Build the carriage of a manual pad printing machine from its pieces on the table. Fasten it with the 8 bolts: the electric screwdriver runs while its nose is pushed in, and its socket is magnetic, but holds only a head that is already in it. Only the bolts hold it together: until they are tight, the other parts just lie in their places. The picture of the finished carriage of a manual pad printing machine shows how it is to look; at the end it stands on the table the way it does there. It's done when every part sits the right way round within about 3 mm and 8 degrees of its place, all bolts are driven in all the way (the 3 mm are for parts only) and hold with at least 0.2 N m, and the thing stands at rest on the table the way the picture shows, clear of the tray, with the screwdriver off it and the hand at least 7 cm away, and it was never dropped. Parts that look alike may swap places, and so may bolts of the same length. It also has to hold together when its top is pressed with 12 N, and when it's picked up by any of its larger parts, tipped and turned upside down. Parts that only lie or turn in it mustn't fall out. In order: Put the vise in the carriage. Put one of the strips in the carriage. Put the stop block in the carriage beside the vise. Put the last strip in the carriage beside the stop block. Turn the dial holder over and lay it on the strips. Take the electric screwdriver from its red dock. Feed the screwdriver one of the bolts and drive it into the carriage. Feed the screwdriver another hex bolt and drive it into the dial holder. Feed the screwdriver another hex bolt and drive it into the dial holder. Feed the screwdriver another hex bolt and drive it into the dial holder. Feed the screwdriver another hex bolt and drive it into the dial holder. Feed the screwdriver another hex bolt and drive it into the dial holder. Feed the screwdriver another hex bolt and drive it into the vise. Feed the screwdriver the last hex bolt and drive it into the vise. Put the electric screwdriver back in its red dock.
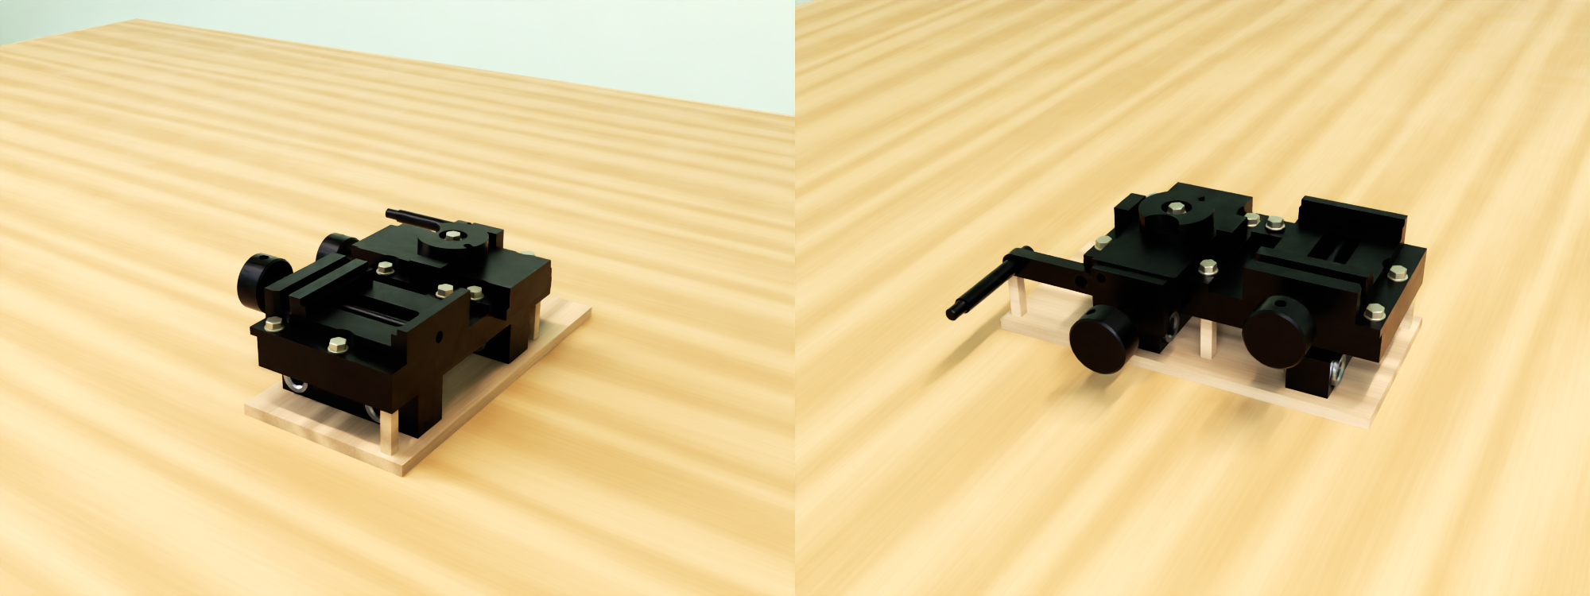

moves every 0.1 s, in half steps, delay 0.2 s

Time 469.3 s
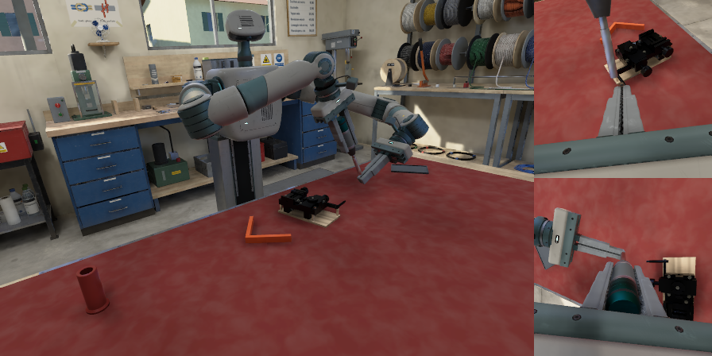C520 R558566482538591518426541447034e453530456 L570597490424555465458500591003e625557599

hold
hold
R498496501
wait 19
R497498503
R496500506
R495506510
R495512515e500504500
R497514514 Le502496493
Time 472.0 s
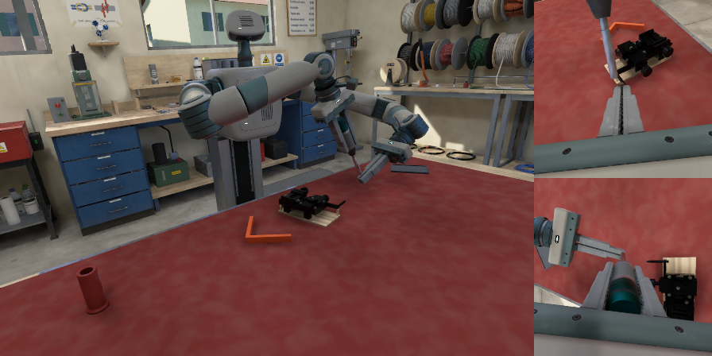C520 R558566483538591518426541447034e453530456 L570597490424555465458500591003e625557599

R498514511
R500510506 L498496501
R498506507
R496502508
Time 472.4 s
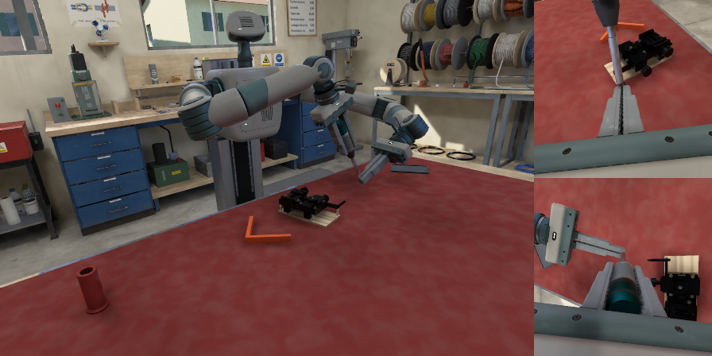C520 R558568485538591518426541447034e453531455 L570597490424555465458500591003e626557599

R498500507
R503498503
R504498501
R506498498
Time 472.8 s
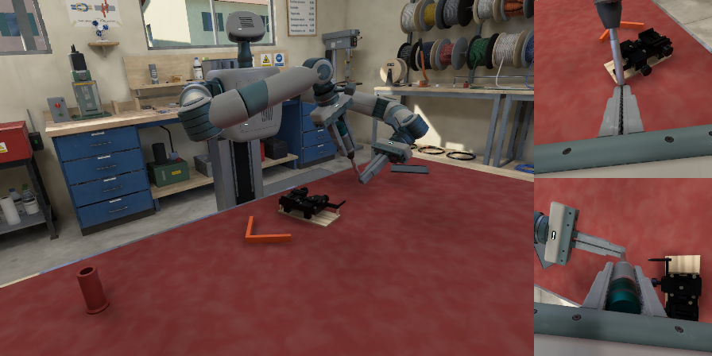C520 R558569485538591517426541447034e453531455 L570598490425556466458500591003e626556599

R501500496
R496502495
R493504498
R492502501
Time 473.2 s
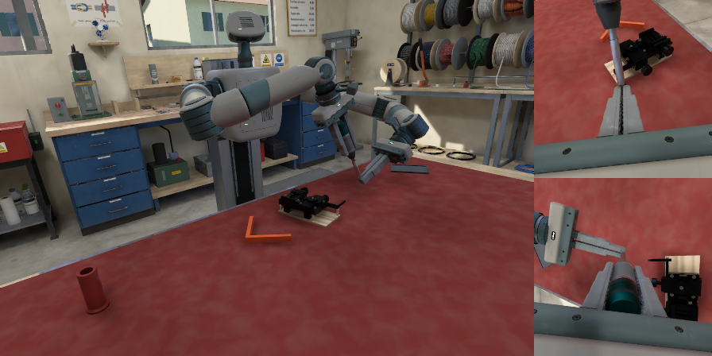C520 R559569485537591518426541447034e454531456 L570598490425556465458500591003e626556599

R494500506
R498498507503506501500
R502498506513530508500
R505498502526558512500 L498494501
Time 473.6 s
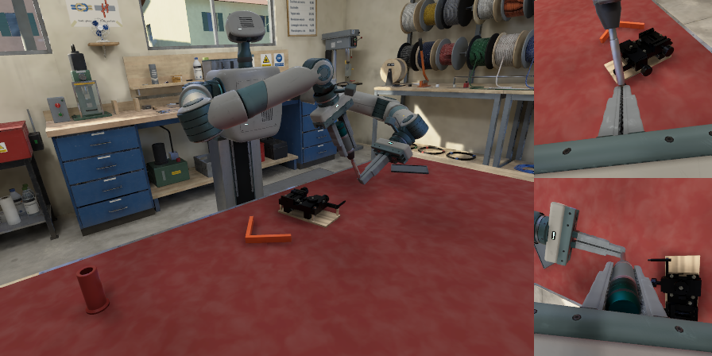C520 R558569485538590519426542447034e452532455 L570598490425556465458500591003e626556599

R504500501536582517500
R502502499541596519500
R500502500544602520500
R498502501543604519500
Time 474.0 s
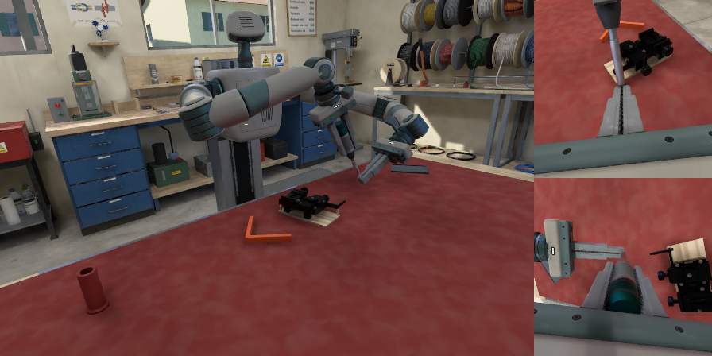C520 R559569485538591518413542473034e453531456 L570597490425556465458500591003e626556599

R499500503541604519500
R501500502537594519500
R503498501526564514500
hold
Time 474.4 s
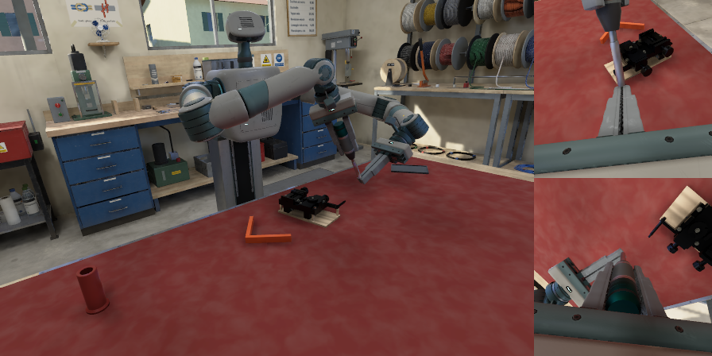C520 R559570485538590519412530536034e453532456 L570597490424556465458500591003e626556599

R500500500505512502500
hold
hold
hold
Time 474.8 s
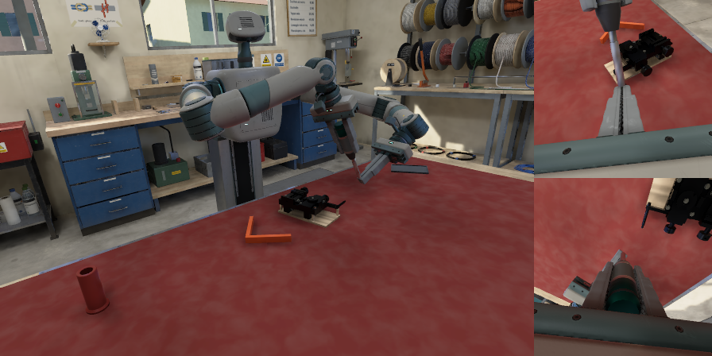C520 R559570485538591519424519562034e454531456 L570597490425556465458500591003e626556599

hold
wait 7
L496496501500500500514
hold
R499498503
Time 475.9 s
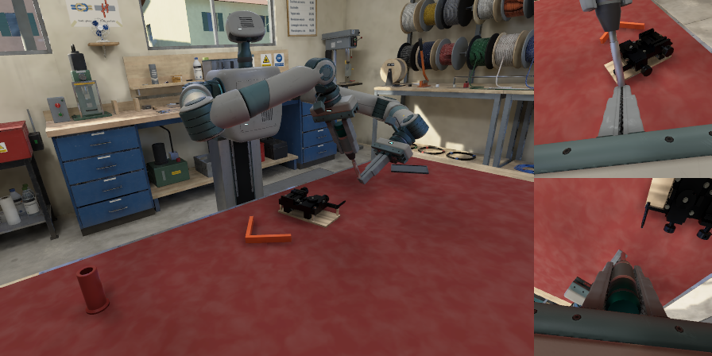C520 R559570485538591519424519563034e454531456 L570597490425556465458500591003e626556599

hold
hold
R496490499 L504496505
R491482499 L511490507
R480468497497496499500 L527478516500500500504
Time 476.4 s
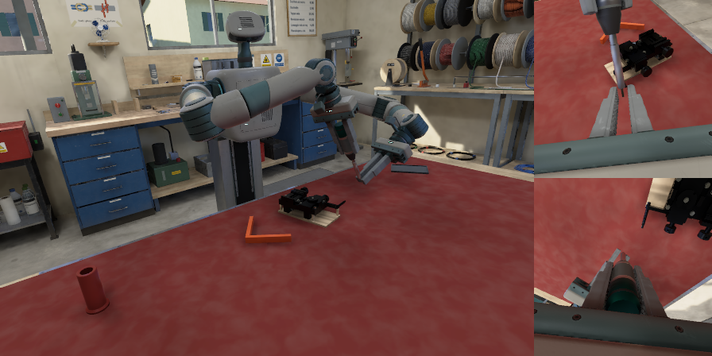C520 R559570485538591518424519563034e454531456 L570597490425556465458500591017e626556599

R466456500496490501500 L545466524500502500507
R453460506492478503500 L562456535
R446474515489468506500 L575454543500500500508
R442490523488458507500 L583454547
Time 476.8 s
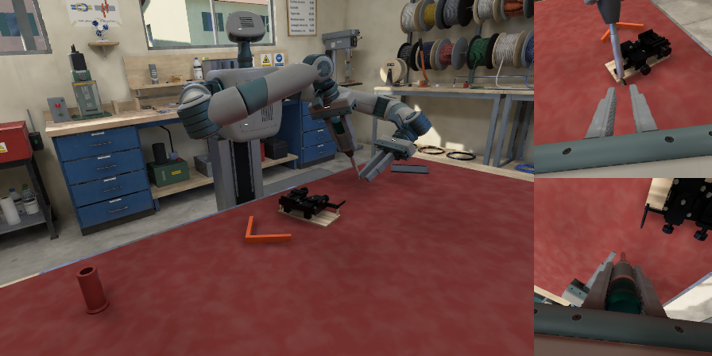C520 R557566485538591518423520561034e452529455 L574595492424556465458500591024e627555601

R441500525486456509500e490486497 L588454549500500500506
R440504528484454510500 L583456549
R440506528484454510500 L578458546
R440506528486452509500 L560468538
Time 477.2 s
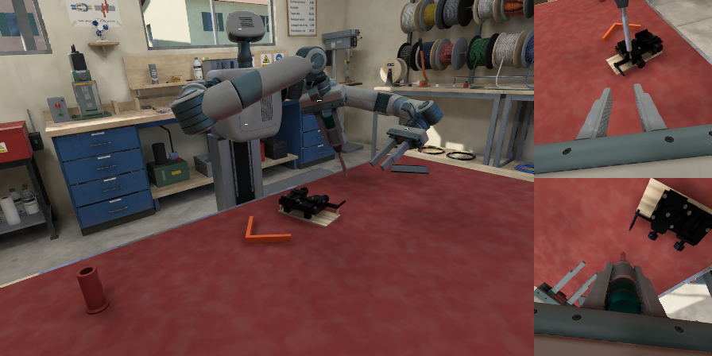C520 R548564488530593519411520542034e449526455 L587587499424555465458500591038e629550607

R439504526486452509500 L542476527
R440504524486454507500 L523484515
R439504524484454508500 L509490507500500500505
R441504525486454507500
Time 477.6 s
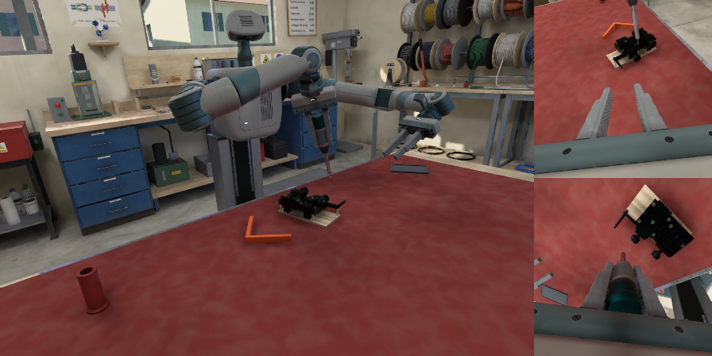C520 R539565492520596518403518515034e448525454 L599582505424555465458500591038e631547612

R441504525486454509500 L498496501500500500497
R441504525486454509500 L498498501
R440504524484454510500
R442504523484454510500e498484501
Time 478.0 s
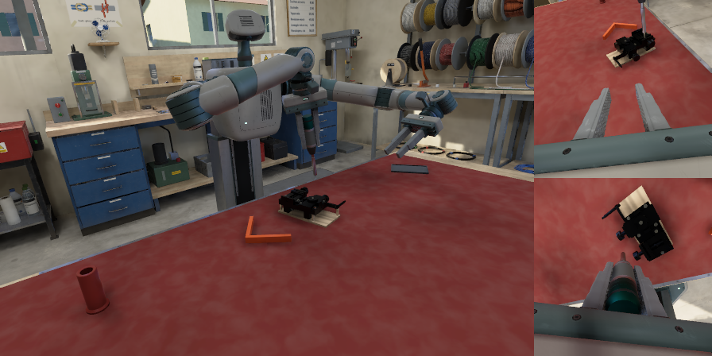C520 R530566496513598514402514490034e447523454 L600581506424555465458500591043e631546612

R442504523484454510500e494462502 Le501500496
R446510522486456509500e492464501
R452520520488460507500
R462530514491472505500
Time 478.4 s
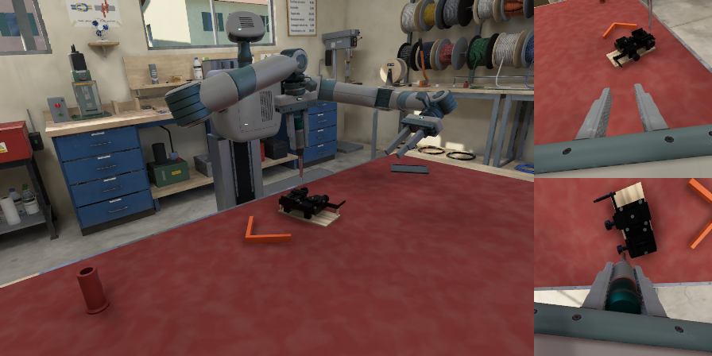C520 R520568500504600506408506460034e446521454 L600581506424555466459500591040e631547612

R477530506
R488520502499494503500
hold
hold
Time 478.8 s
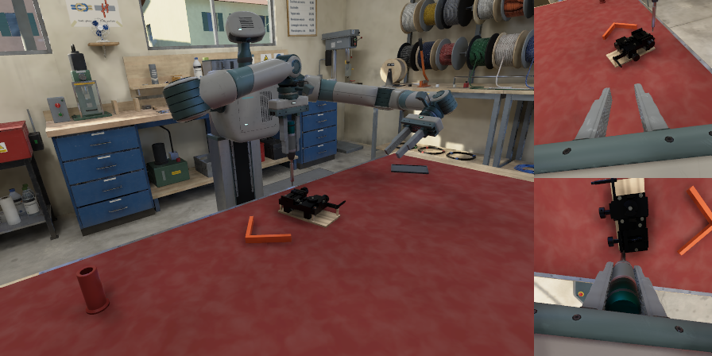C520 R513572503500600501417500444034e446519454 L600581506424555466459500591040e631546612

hold
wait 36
R498500501
R498504501
R498510501
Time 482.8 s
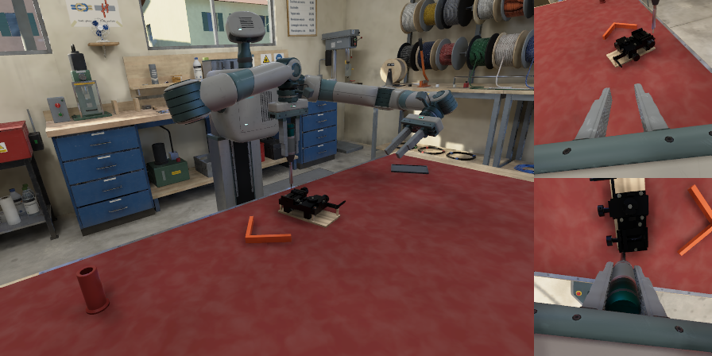C520 R513574503499600501418499443034e446520454 L600581506424555466459500591040e631546612

R498518501
R498520501
R498518501
R498512501
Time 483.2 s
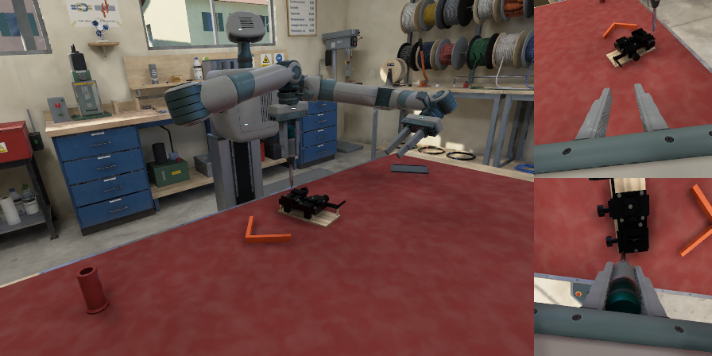C520 R513576503499600501418499443034e446521454 L600581506424555466459500591040e631546612

R501506497
hold
R503498501
R500496506499500498500
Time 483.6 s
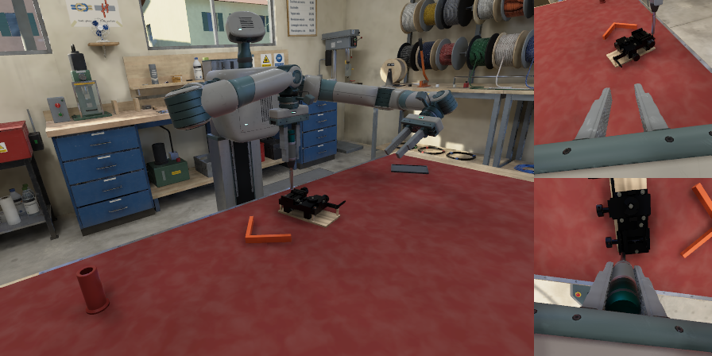C520 R513579502499600501418500443034e446523454 L600581506424555466459500591040e631546612

R497496510
R492496507
R488496502
R489496498e487496498
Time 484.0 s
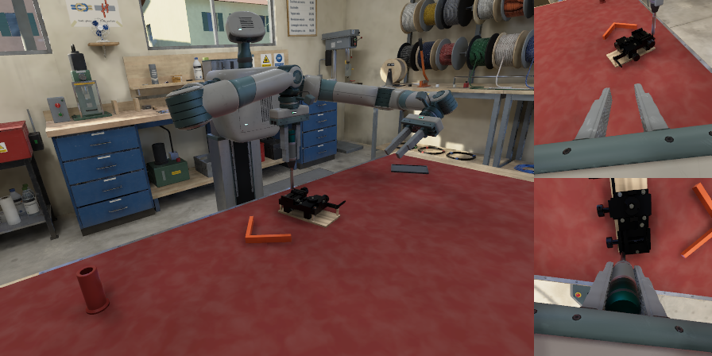C520 R514579503499600501418499443034e446523454 L600581506424555466459500591040e631546612

R494496494
R498498494
R503498497
R503500501
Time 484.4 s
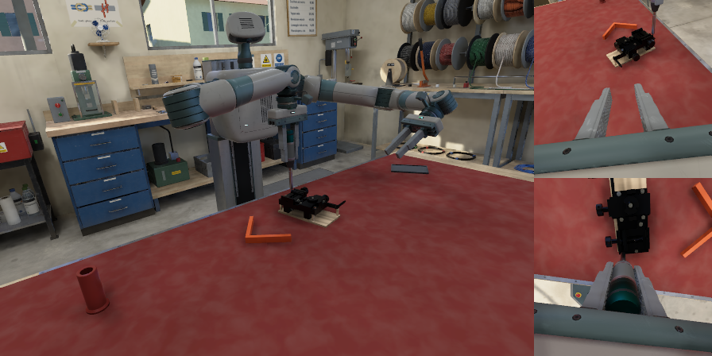C520 R513579503500600501418500443034e444523454 L600581506424555466459500591040e631547612

R501502504
R498504505
R494502502
hold
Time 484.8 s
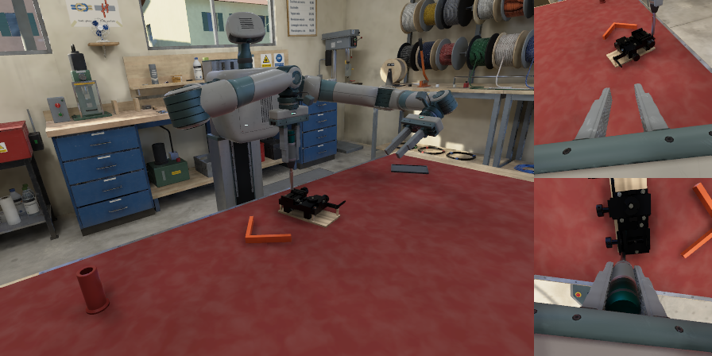C520 R513580503499600501418500443034e445523454 L600581506424555466459500591040e631547612

R496500499
R498500501
hold
hold
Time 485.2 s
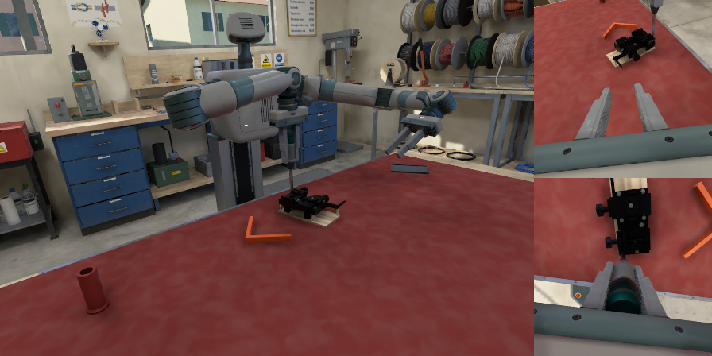C520 R513580503500600501418500443034e445524454 L600581506424555466459500591040e631547612

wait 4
R498496501
hold
R498500501
R496506501
R496510501
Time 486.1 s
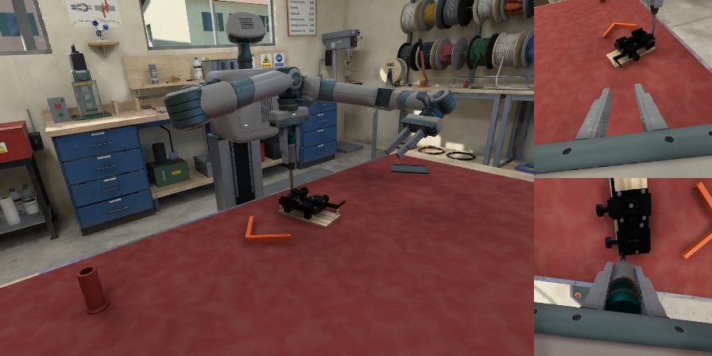C520 R513581503499600501418500443034e445524454 L600581506424555466459500591040e631547612

R496512501
R498512501
R498510501
hold
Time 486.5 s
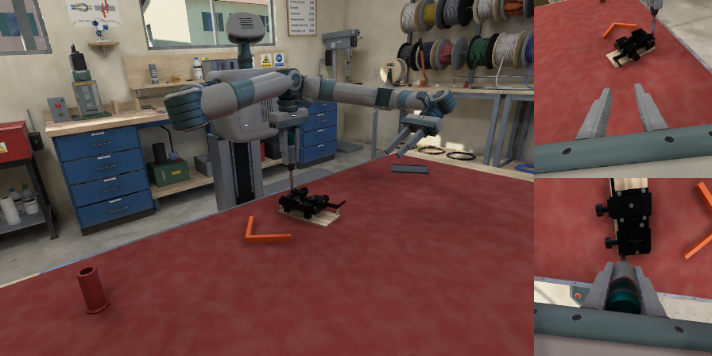C520 R513582503500600501418500443034e445525454 L600581506424555466459500591040e631547612

hold
R496508501
hold
hold
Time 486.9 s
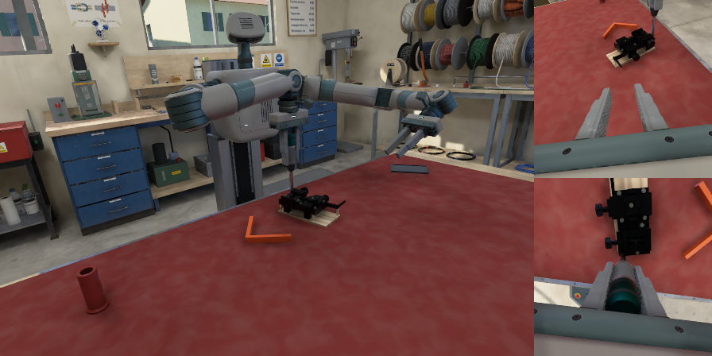C520 R513582503499600501418500443034e445525454 L600581506424555466459500591040e631547612

hold
hold
R496508501
hold
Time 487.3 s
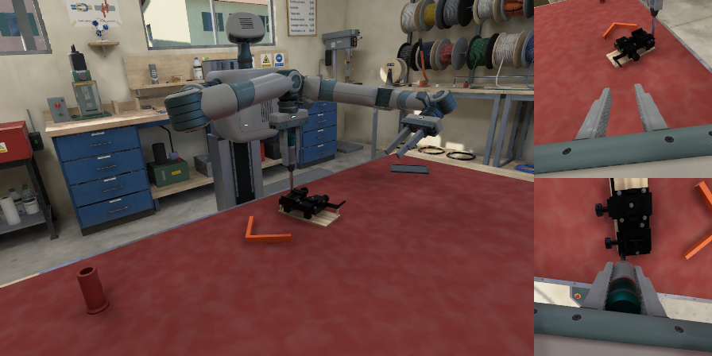C520 R513582503499600501418500443034e445525454 L600581506424555466459500591040e631547612

hold
hold
hold
hold
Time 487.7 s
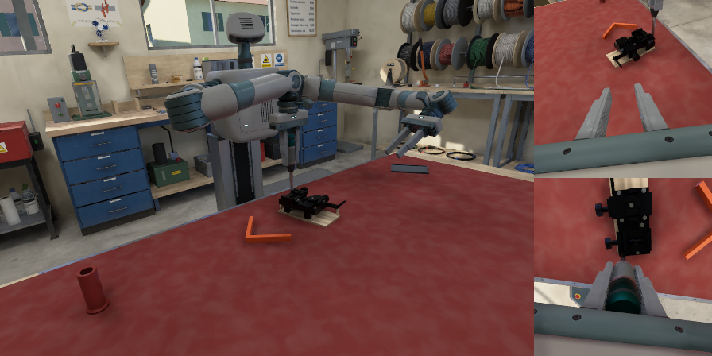C520 R513583503500600500418500443034e445525454 L600581506424555466459500591040e631547612

R498506501
R498508501
hold
hold
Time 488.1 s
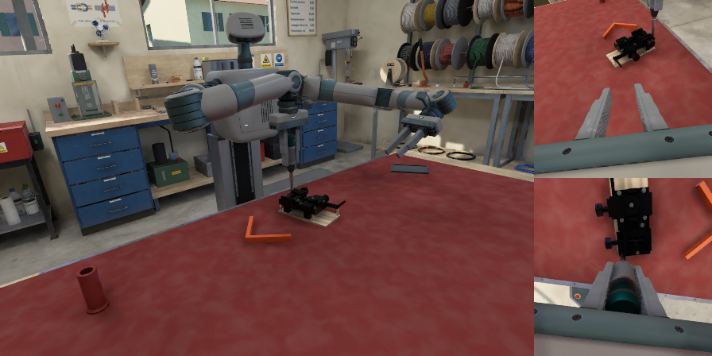C520 R513583503499600501418500443034e445525454 L600581506424555466459500591040e631547612

hold
R496508501
hold
hold
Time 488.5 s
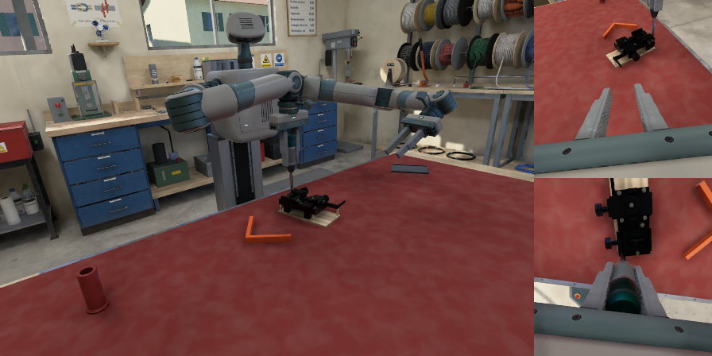C520 R513583503499600501418500443034e445526454 L600581506424555466459500591040e631547612

hold
R498508501
hold
hold
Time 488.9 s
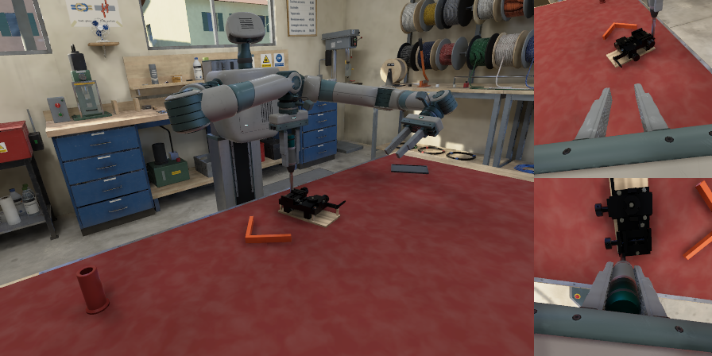C520 R513583503499600501418500443034e445526454 L600581506424555466459500591040e631547612

hold
hold
R496508501
hold
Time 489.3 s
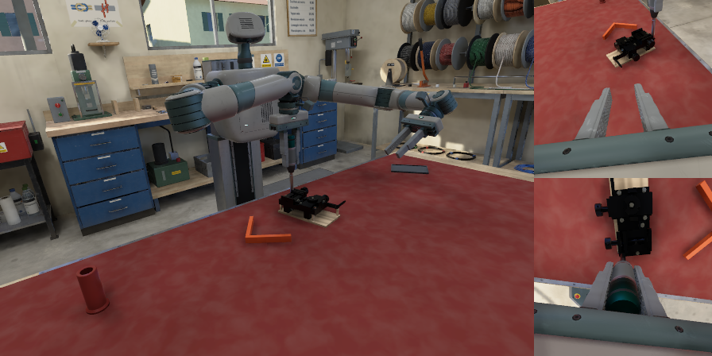C520 R513583503499600501418500443034e445526454 L600581506424555466459500591040e631547612

hold
hold
R498506501
hold
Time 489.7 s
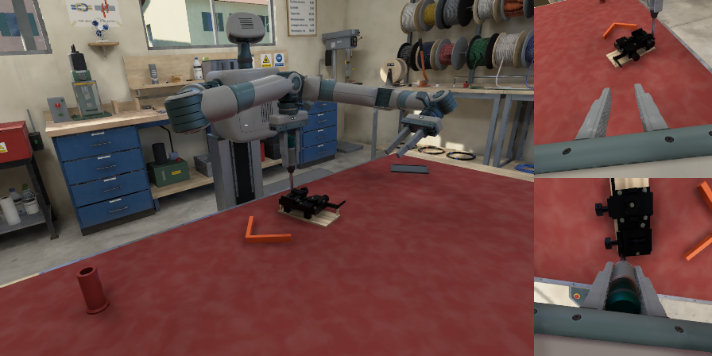C520 R513584503500600501418500442034e445526454 L600581506424555466459500591040e631547612

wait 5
R498504501
R498498501
R498486501
R496468499
